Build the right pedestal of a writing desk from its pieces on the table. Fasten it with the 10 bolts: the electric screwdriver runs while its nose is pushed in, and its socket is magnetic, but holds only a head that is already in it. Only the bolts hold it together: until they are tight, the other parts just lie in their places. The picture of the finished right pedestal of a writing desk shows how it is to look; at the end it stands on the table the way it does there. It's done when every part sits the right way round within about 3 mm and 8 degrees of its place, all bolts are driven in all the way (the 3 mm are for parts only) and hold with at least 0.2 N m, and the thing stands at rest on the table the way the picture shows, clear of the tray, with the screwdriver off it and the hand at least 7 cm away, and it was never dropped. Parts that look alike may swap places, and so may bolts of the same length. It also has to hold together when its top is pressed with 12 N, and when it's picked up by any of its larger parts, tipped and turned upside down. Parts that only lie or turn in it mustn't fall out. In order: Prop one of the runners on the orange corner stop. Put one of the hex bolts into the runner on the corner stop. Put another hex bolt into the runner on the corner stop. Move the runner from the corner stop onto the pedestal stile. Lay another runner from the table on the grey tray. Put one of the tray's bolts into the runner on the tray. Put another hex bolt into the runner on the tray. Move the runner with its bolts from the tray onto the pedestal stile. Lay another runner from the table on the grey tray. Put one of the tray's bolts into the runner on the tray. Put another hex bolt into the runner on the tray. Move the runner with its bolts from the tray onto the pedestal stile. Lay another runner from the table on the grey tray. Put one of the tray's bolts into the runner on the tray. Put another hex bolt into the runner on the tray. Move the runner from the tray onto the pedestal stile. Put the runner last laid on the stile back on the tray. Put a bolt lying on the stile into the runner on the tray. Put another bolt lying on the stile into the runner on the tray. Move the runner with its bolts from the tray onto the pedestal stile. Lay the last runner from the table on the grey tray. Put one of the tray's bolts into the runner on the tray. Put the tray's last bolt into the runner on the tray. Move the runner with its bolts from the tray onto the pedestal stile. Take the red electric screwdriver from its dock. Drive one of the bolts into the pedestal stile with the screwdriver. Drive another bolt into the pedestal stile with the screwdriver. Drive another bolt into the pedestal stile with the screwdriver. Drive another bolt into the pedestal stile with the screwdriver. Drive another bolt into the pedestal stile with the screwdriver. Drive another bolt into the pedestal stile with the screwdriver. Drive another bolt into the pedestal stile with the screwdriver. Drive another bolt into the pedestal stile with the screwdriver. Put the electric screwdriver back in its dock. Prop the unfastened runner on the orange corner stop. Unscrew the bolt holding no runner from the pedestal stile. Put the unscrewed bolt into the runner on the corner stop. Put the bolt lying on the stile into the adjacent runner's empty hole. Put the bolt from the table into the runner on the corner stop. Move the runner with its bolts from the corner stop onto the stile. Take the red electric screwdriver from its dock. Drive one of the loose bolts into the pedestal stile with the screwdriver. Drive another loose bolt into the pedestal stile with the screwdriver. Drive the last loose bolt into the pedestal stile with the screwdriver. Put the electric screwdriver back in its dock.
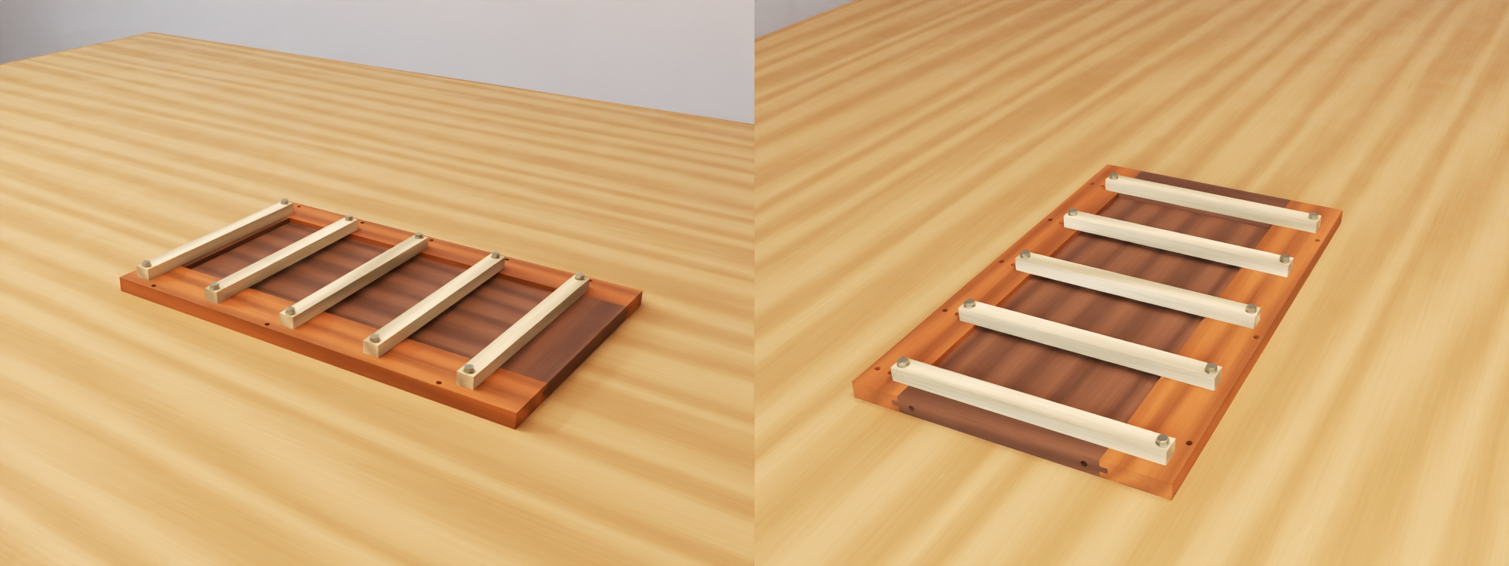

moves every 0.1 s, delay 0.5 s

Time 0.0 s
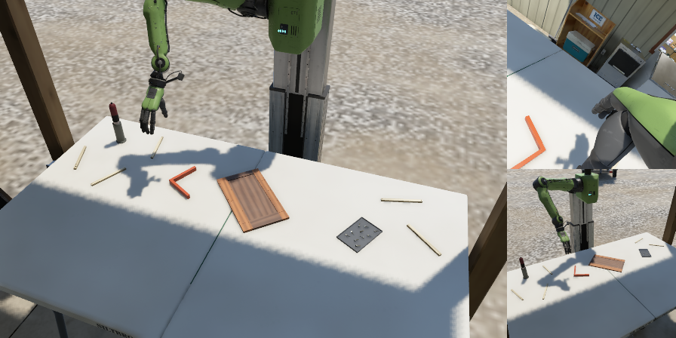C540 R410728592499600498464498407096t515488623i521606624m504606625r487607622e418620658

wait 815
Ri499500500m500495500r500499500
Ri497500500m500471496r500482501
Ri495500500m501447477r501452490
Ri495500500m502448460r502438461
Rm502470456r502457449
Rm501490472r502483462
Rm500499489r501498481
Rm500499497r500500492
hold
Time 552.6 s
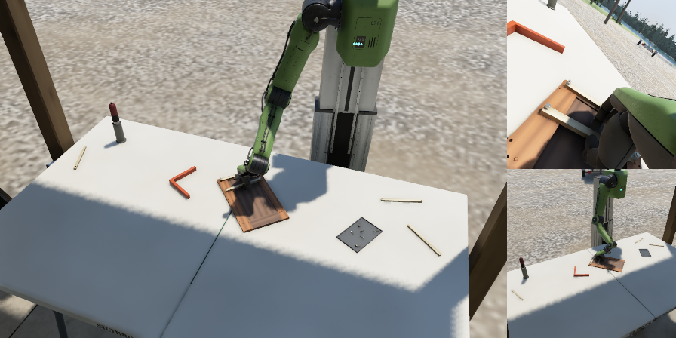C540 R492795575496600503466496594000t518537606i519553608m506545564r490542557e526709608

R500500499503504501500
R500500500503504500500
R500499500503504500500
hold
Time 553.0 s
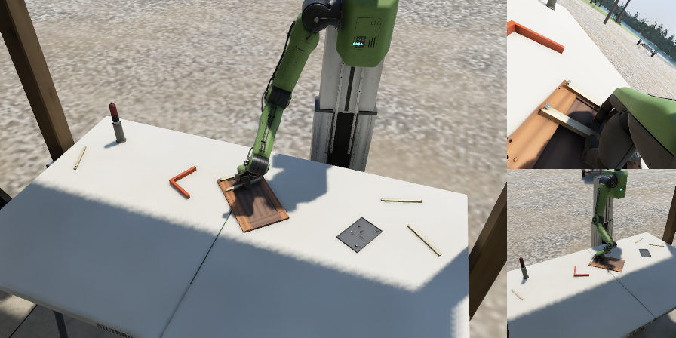C540 R492795575496600504467495594000t518537606i519553608m506545564r490542557e526709607

hold
hold
hold
Rt501504498
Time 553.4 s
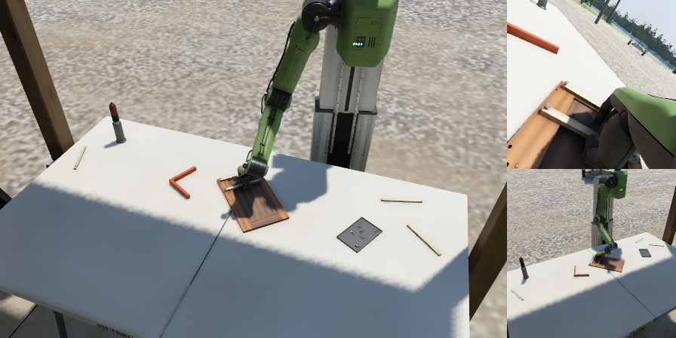C540 R491794575496600508473491596000t518537606i519553608m506545564r490542557e526709602

hold
hold
hold
hold
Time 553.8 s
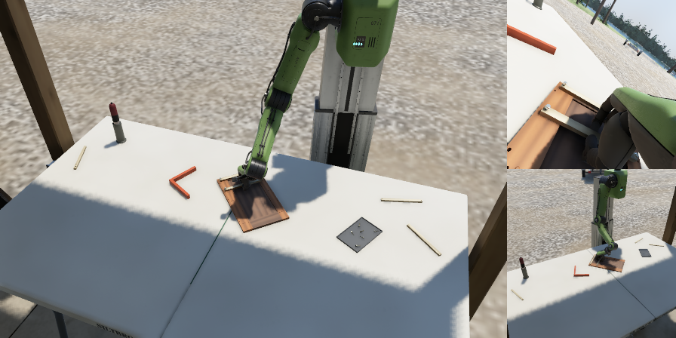C540 R491794575496599509474490596000t518537606i519553607m506545564r490542557e526709602

Rt501504499
hold
hold
hold
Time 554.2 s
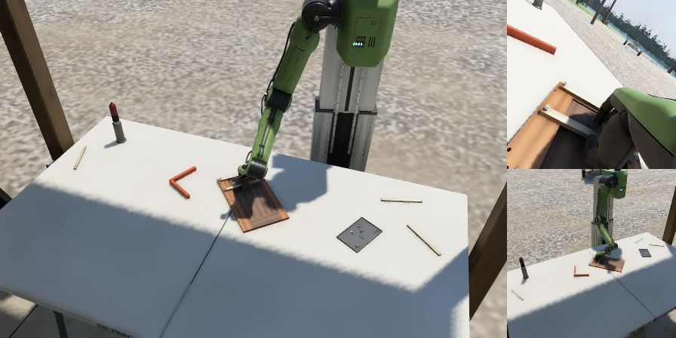C540 R491794575496599509474490596000t518538606i519553607m506545564r490542557e526709602

hold
hold
hold
hold
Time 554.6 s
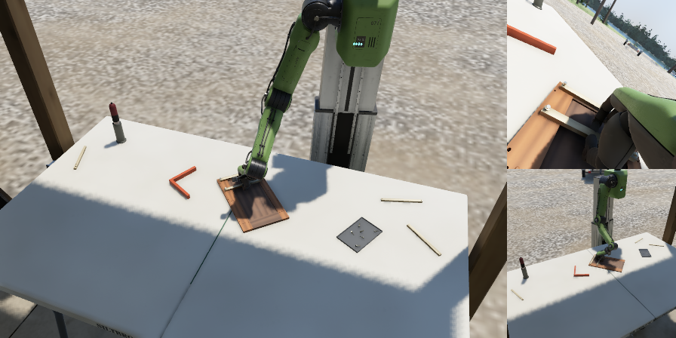C540 R491794575496599509474490596000t518538606i519553608m506545564r490542557e526709602

hold
hold
hold
hold
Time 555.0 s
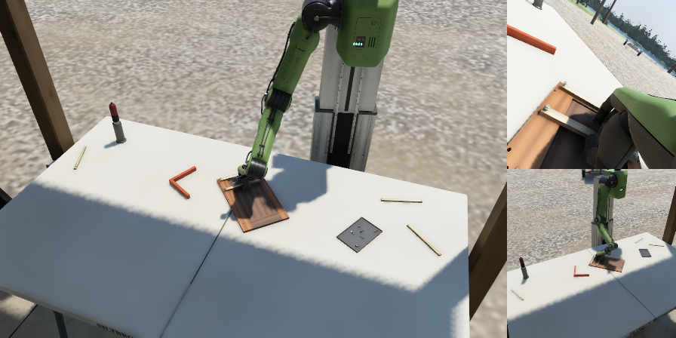C540 R491794575496599509474490596000t518538606i519553608m506545564r490542557e526709602

hold
hold
hold
hold
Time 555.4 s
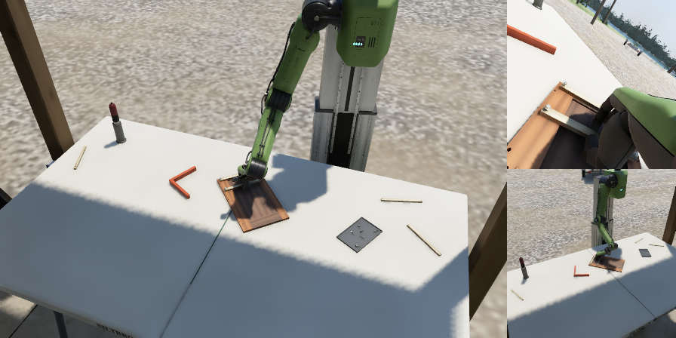C540 R491794575496599509474490596000t518538606i519553608m506545564r490542557e526709602

R500501500
hold
R501501500
R501501501
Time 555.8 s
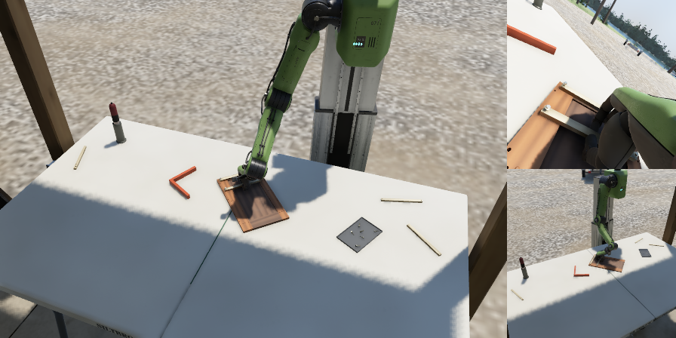C540 R491794575496599509474490596000t519538606i519553608m506545564r490542557e526709602

R500501501
hold
R500501500
hold
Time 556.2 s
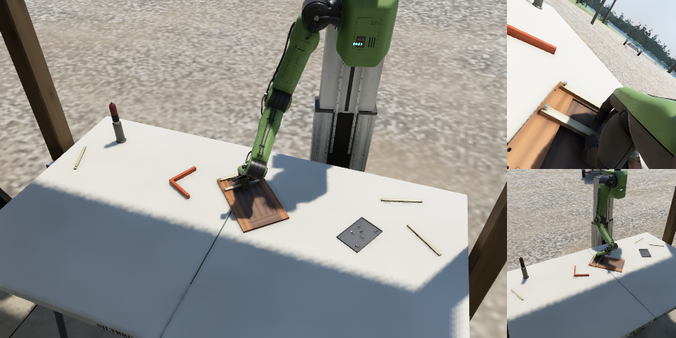C540 R491795575496600509474490596000t519538607i519553608m506545564r490542557e526709602

hold
R500500500
hold
hold
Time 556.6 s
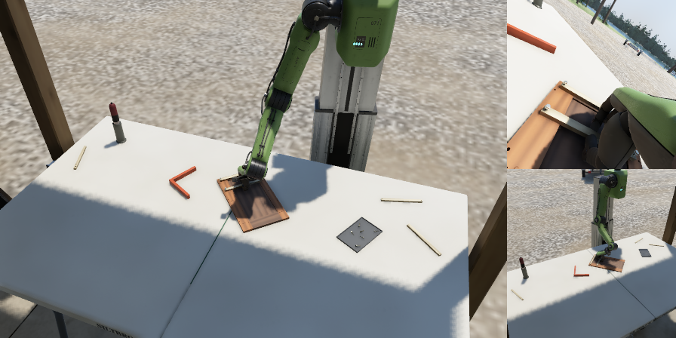C540 R492795575496600509474490596000t519538607i519553608m506545564r490542557e526709602

hold
hold
hold
hold
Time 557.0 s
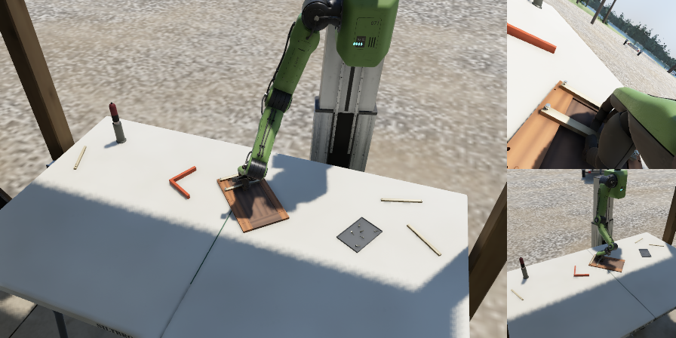C540 R492795575496600509474490596000t519538606i519553607m506545564r490542557e526709602

hold
hold
hold
hold
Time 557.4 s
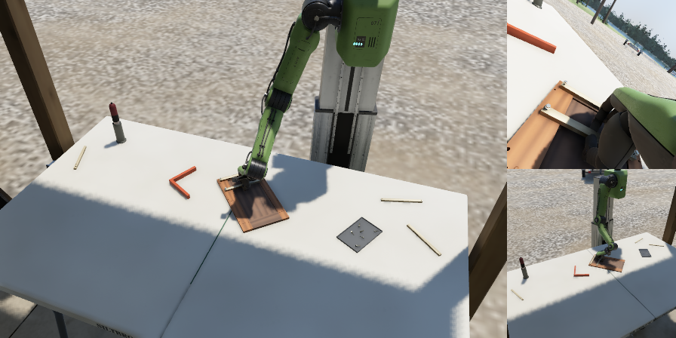C540 R492795575496600509474490596000t519538606i519553607m506545564r490542557e526709602

hold
hold
hold
hold
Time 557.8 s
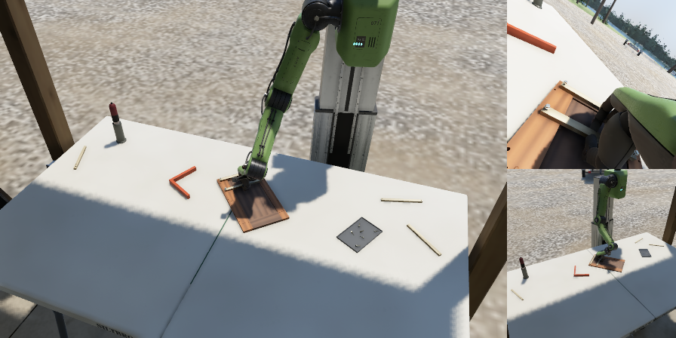C540 R492795575496600509474490596000t519538606i519553607m506545564r490542557e526709602

hold
hold
hold
hold
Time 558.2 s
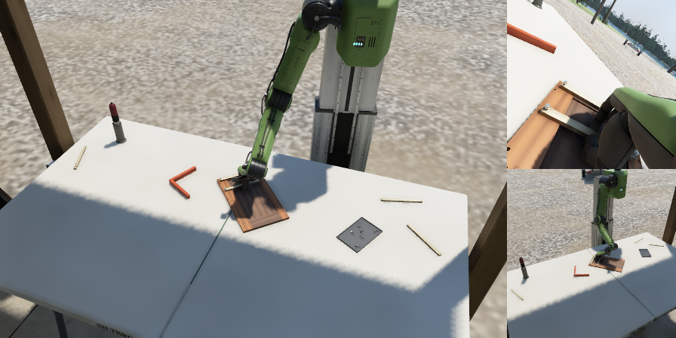C540 R492795575496600509474490596000t519538606i519553607m506545564r490542557e526709602

hold
hold
hold
hold
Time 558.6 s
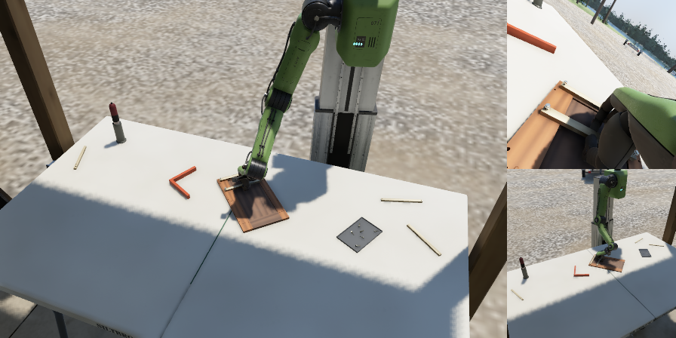C540 R492795575496600509474490596000t519538606i519553607m506545564r490542557e526709602

Rt500503499i500497499
Rt500501500i500499500
Rt500499500i500501500
Rt500498500i500502500
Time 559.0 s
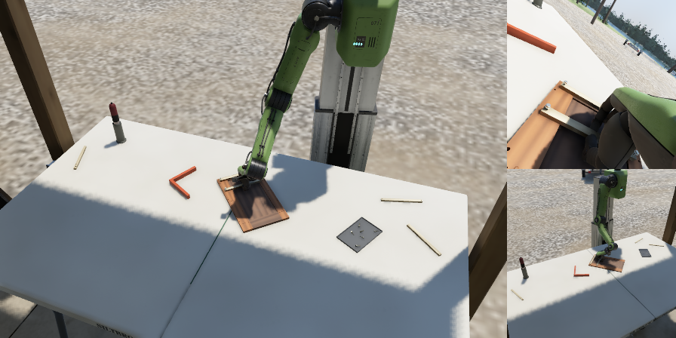C540 R492795575496600509474490596000t519538606i519553607m506545564r490542557e526709602

Rt500496500i500503499
Rt501496500i500504500
Rt500496500i499506500m500499504r500499504
Rt499499500m500500506r500499505
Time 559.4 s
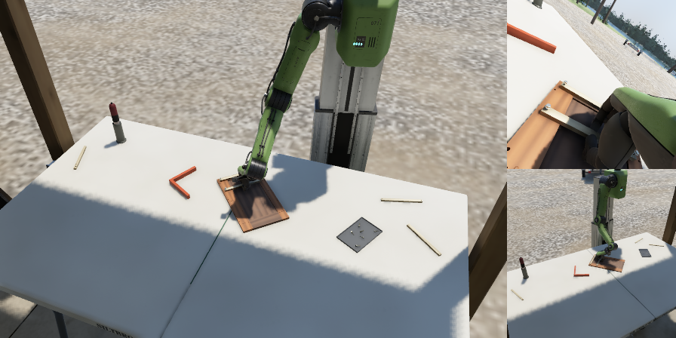C540 R492795575496600509474490596000t518538607i519553608m506545564r490542557e526709602

Rt499498500i499505500m500500506r500498506
Rm500500506r500499505
Rt500498500m500500502
Rm500500502
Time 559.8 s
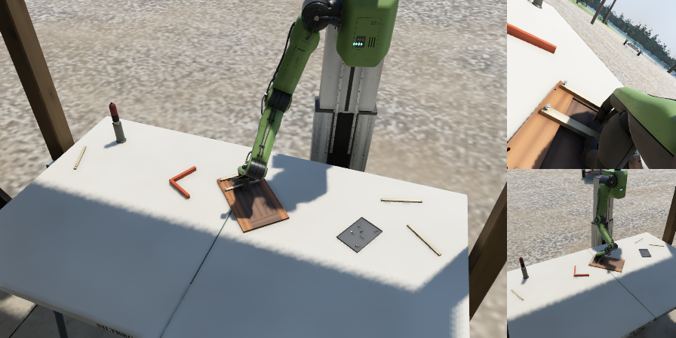C540 R491795575496600509474490596003t519534607i519557607m506545564r490542557e526709602

R500499500m500500502r500500501
R500497500m500500502
R500494500500500501500
R500488500501500501500
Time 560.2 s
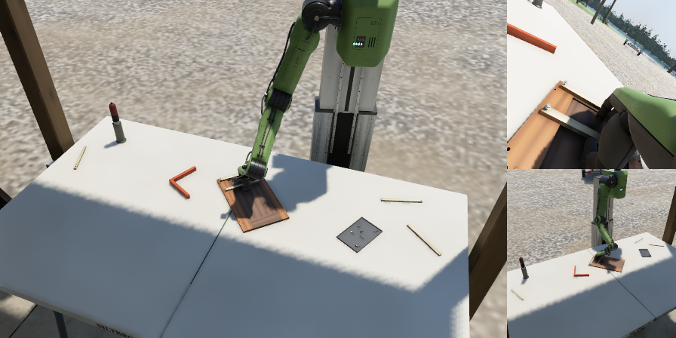C540 R491795575496600509474490596007t518531606i518563608m506544572r490540565e526709602

R500481500501499501500
R501475500501499502500
R501472500502499502500
R501482500
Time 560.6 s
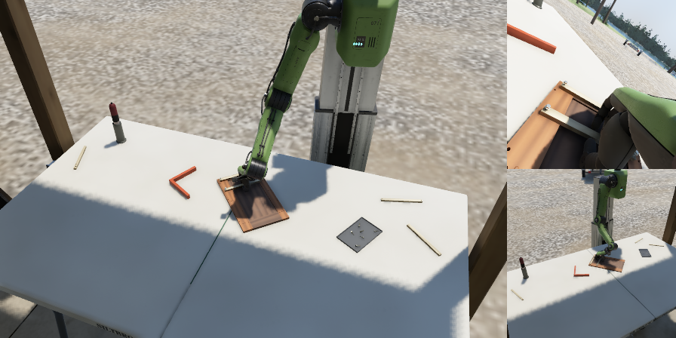C540 R492794575495599509474490596008t518531607i518563608m506544574r490540566e526709603

R500494500
R500500500500500500500
R500500500
hold
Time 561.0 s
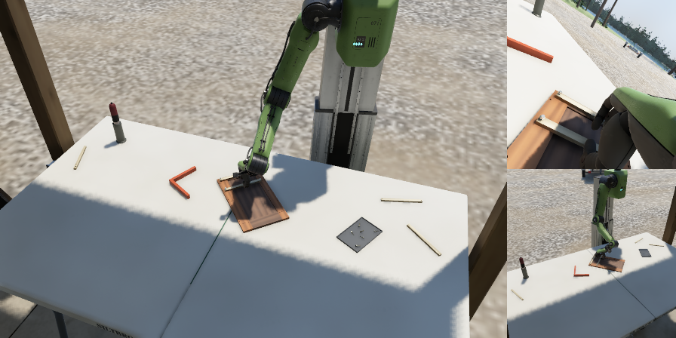C540 R492785575493599510474488596008t518531607i518563608m506544574r490540566e524709608

hold
hold
hold
hold
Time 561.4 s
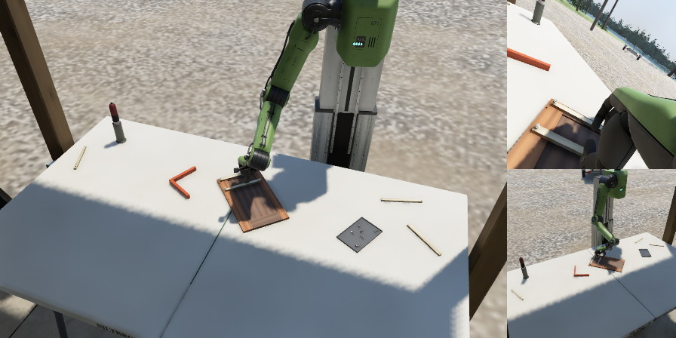C540 R492782575492599511473487595008t518531607i518563608m506544574r490540566e524709609

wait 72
R495498500500499500500
R487496499499497501500
R476494496498494501500
R467493494498491501500
R460491492497490502500
R455489491497488503500
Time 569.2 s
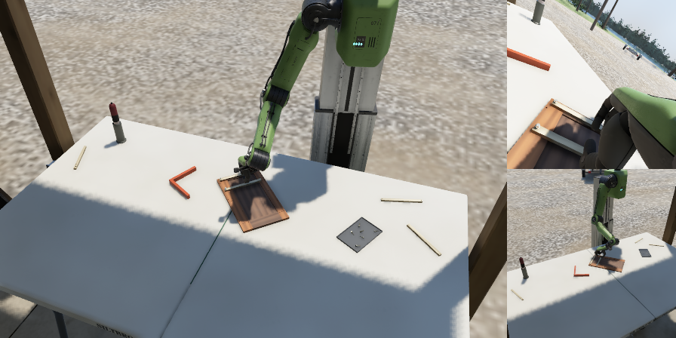C540 R491782575492599511472487595008t518531607i518563608m506544574r490540566e524708609

R454488491497487503500
R458488493498488503500
R467490495498490503500
R476493497498493502500
